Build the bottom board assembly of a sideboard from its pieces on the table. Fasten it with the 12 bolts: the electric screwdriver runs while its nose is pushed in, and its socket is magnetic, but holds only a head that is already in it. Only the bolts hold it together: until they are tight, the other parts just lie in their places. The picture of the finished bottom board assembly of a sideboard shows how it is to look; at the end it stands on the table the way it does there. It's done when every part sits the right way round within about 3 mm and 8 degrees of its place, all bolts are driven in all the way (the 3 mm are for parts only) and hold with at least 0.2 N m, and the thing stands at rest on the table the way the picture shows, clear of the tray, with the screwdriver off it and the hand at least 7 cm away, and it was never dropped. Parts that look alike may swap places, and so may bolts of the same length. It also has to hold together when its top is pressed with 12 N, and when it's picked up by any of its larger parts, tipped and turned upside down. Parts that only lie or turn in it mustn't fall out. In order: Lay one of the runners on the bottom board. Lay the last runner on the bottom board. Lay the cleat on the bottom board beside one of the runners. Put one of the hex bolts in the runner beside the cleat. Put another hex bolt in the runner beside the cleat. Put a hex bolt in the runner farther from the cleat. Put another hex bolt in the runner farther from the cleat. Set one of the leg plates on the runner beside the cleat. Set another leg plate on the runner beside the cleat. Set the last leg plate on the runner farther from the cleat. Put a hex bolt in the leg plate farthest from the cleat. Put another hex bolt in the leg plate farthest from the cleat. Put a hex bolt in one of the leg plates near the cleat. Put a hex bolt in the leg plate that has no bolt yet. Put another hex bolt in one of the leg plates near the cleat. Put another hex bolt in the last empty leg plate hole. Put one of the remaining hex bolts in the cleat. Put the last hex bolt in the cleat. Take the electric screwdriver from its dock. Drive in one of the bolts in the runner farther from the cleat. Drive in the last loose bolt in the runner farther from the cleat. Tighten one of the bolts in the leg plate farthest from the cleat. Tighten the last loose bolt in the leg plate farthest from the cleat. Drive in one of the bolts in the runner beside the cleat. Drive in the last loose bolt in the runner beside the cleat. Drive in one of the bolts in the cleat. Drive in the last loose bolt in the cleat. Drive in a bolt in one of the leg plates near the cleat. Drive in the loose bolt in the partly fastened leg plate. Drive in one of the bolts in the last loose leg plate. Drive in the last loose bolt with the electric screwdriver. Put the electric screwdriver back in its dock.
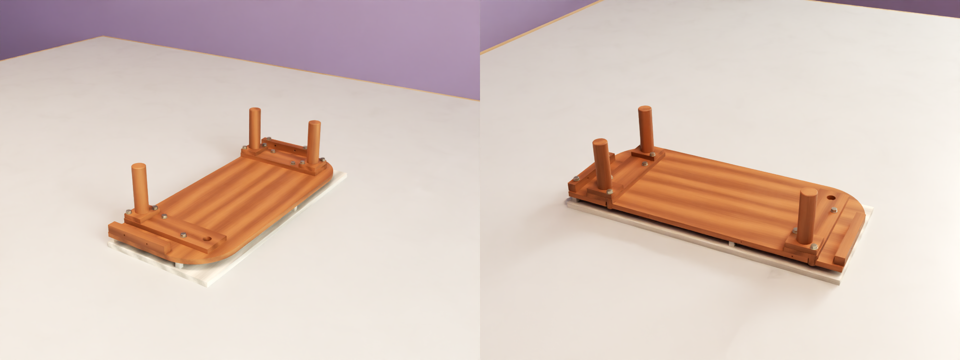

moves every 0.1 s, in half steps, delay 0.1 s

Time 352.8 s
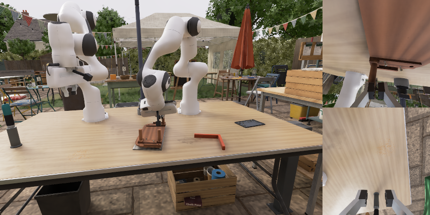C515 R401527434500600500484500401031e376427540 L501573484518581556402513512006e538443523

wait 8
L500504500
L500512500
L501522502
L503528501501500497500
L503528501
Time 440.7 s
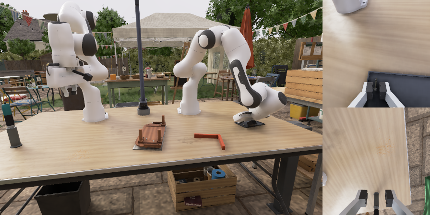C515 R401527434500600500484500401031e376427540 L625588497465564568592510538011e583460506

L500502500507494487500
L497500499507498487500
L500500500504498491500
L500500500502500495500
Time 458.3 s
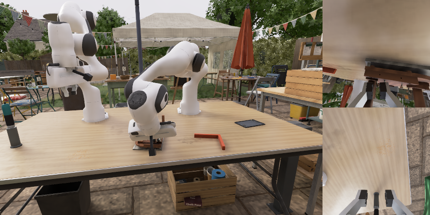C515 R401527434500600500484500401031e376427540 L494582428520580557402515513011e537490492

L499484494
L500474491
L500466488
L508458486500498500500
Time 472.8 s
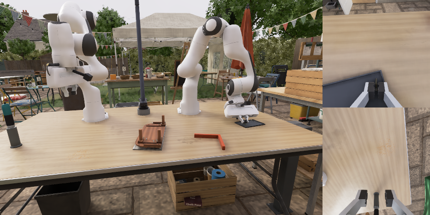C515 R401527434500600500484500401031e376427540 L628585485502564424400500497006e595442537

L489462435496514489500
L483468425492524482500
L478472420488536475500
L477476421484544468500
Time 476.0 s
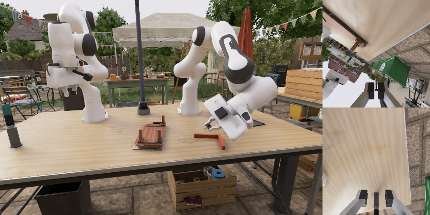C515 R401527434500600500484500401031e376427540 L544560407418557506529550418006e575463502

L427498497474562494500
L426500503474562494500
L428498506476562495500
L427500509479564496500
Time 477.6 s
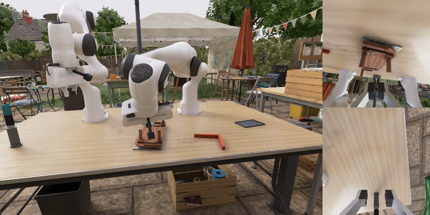C515 R401527434500600500484500401031e376427540 L484560420504580560401511493006e531498492

L444522547499522498500
L462536535500510500500
L477542520
L491544509
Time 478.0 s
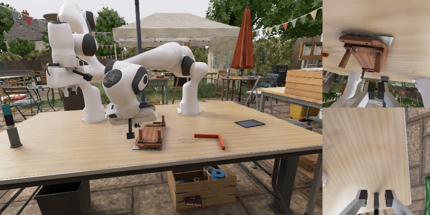C515 R401527434500600500484500401031e376427540 L473565430518580557402513512006e524495496

L496538505
L498526501
L499516498
L501506497
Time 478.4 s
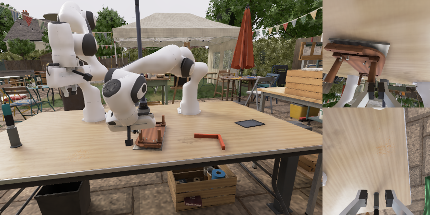C515 R401527434500600500484500401031e376427540 L471573431517580558402512512006e524498495

hold
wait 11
L500502500
L501506502
L501514502
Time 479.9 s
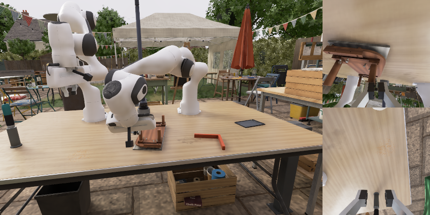C515 R401527434500600500484500401031e376427540 L472573431517580557401512512006e524498495

L500524500498500501500
L500530500
L500526500
L500518500
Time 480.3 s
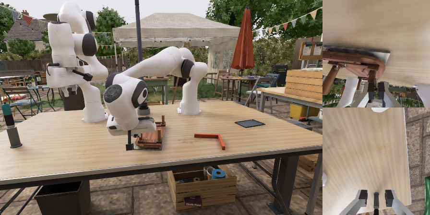C515 R401527434500600500484500401031e376427540 L472578431517580557401512512006e524499495

L500512500
L500508500
L500508500
hold
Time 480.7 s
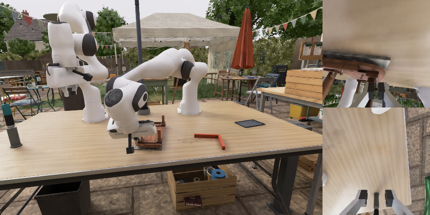C515 R401527434500600500484500401031e376427540 L472581431517581557401512512006e524501495

L499504498
L501502497
hold
hold
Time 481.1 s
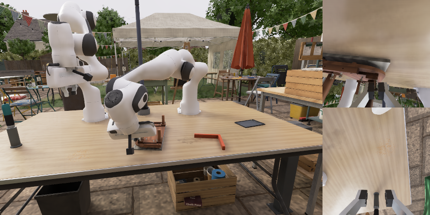C515 R401527434500600500484500401031e376427540 L472582431517581557401512512006e523502495

hold
hold
hold
hold
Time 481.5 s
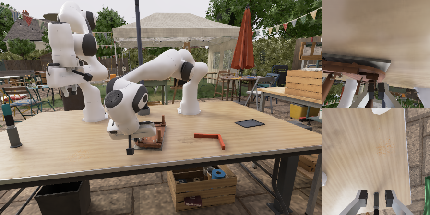C515 R401527434500600500484500401031e376427540 L472582431517581557401512512006e523502495

hold
hold
hold
hold
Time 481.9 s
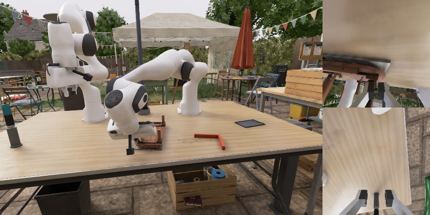C515 R401527434500600500484500401031e376427540 L472582431517581557401512512006e523502495

hold
hold
hold
hold
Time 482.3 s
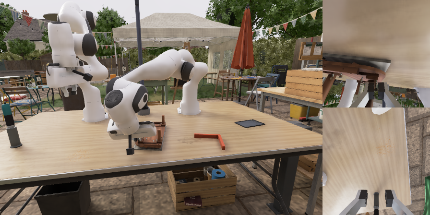C515 R401527434500600500484500401031e376427540 L472582431517581557401512512006e523502495

hold
hold
hold
hold
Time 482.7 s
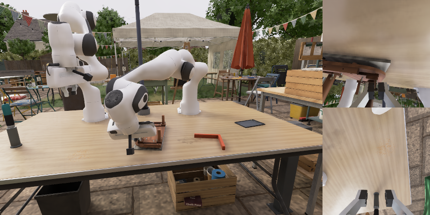C515 R401527434500600500484500401031e376427540 L472582431517581557401512512006e523502495

hold
hold
hold
hold
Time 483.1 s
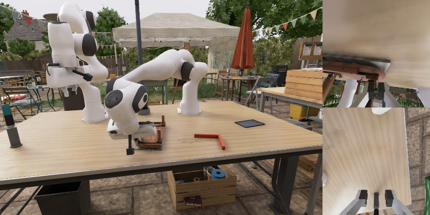C515 R401527434500600500484500401031e376427540 L472582431517581557401512512006e523502495

hold
hold
hold
hold
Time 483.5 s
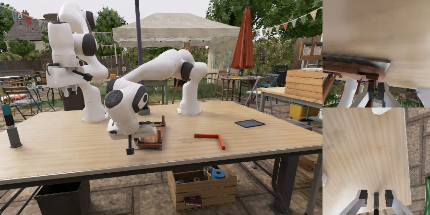C515 R401527434500600500484500401031e376427540 L472582431517581557401512512006e523502495

hold
hold
hold
hold
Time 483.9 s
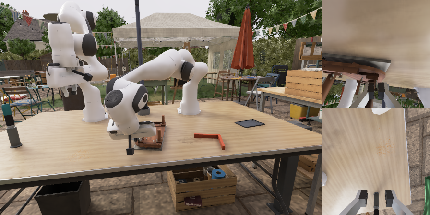C515 R401527434500600500484500401031e376427540 L472582431517581557401512512006e523502495

hold
hold
hold
hold
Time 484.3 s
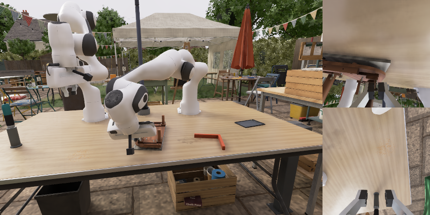C515 R401527434500600500484500401031e376427540 L472582431517581557401512512006e523502495

hold
hold
hold
hold
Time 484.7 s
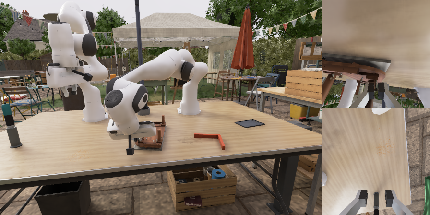C515 R401527434500600500484500401031e376427540 L472582431517581557401512512006e523502495

hold
hold
hold
hold
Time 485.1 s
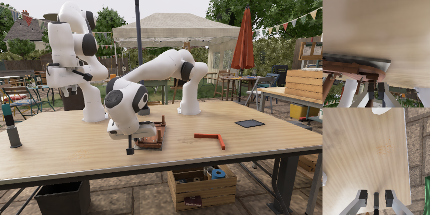C515 R401527434500600500484500401031e376427540 L472582431517581557401512512006e523502495

hold
hold
hold
hold
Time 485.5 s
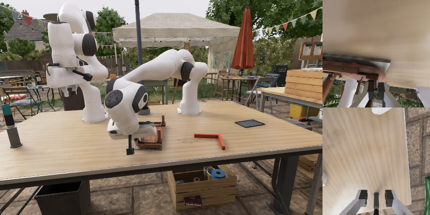C515 R401527434500600500484500401031e376427540 L472582431517581557401512512006e523502495

hold
hold
hold
hold
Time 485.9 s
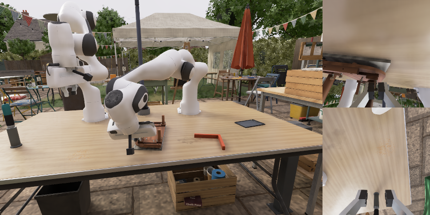C515 R401527434500600500484500401031e376427540 L472582431517581557401512512006e523502495

hold
hold
hold
hold
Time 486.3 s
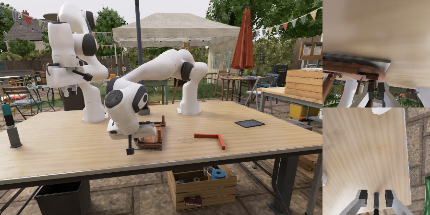C515 R401527434500600500484500401031e376427540 L472582431517581557401512512006e523502495

hold
hold
hold
hold
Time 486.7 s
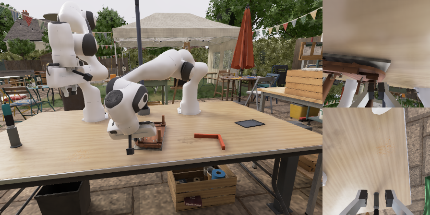C515 R401527434500600500484500401031e376427540 L472582431517581557401512512006e523502495

hold
hold
hold
hold
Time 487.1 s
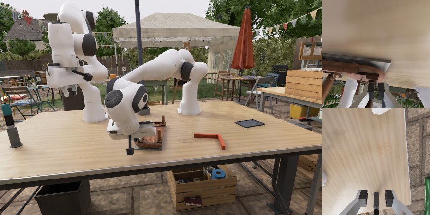C515 R401527434500600500484500401031e376427540 L472582431517581557401512512006e523502495

hold
L500502500
hold
L500504500
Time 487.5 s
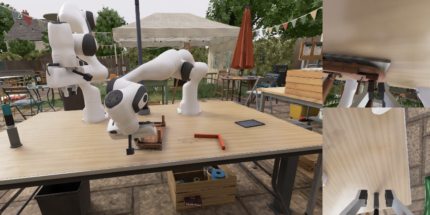C515 R401527434500600500484500401031e376427540 L472582431517581557401512512006e523502495

hold
L500502500500500500514
L500500500500500500505
hold
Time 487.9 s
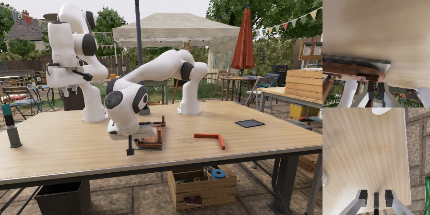C515 R401527434500600500484500401031e376427540 L472582431517581557401512512006e523502495

hold
hold
hold
hold
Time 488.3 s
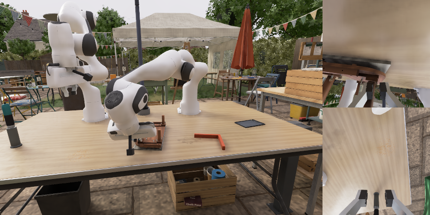C515 R401527434500600500484500401031e376427540 L472582431517581557401512512011e523502495

L500498500
hold
L499494498
L498488497
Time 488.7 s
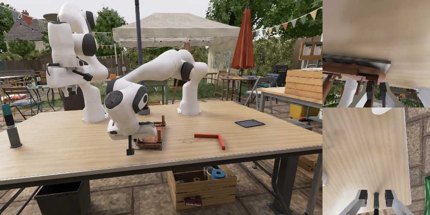C515 R401527434500600500484500401031e376427540 L472582431517581557401512512011e523502495

L496476493
L498466492
L506456490
L517452486
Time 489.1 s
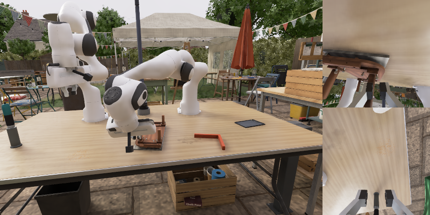C515 R401527434500600500484500401031e376427540 L471578430517581557401512512011e523503495

L537454479500496500500
L556464478503490501500
L575470474504480500500
L585478475506468499500
